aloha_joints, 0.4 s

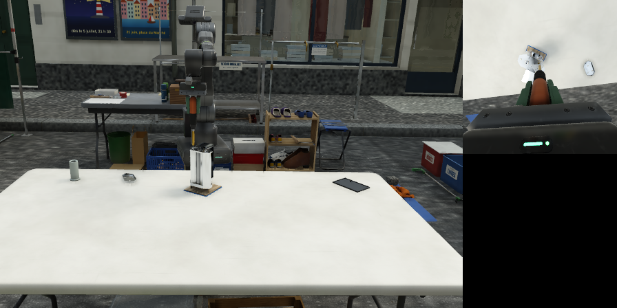R joints 9 21 75 0 85 7, 501 -136 1132, -2 0 -100, -27 -96 0, 30. Torso joints 445. Base. Camera 2268 -432 1518, -92 25 -31, 25 97 2
[0.154, 0.370, 1.312, -0.005, 1.480, 0.123, 0.27, 0.445, 0.000, 0.000, 0.000]

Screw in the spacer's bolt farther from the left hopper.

[0.157, 0.363, 1.317, -0.001, 1.468, 0.119, 0.00, 0.445, 0.000, 0.000, 0.000]
